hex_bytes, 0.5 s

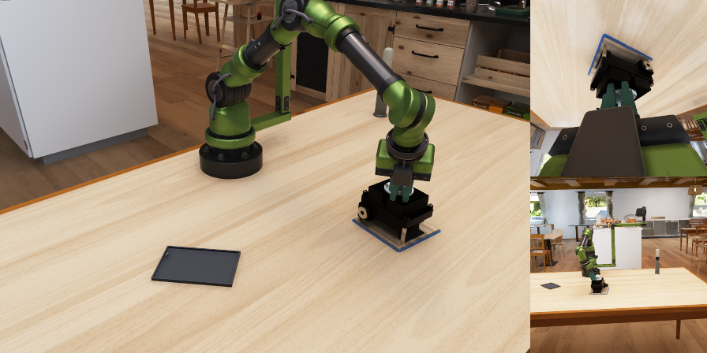R 263 445 752, 15 92 37, -95 3 31, 12. Camera 553, 0 48 88, 100 0 0

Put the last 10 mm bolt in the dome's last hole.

7F28CE6E77FA82B783DF0
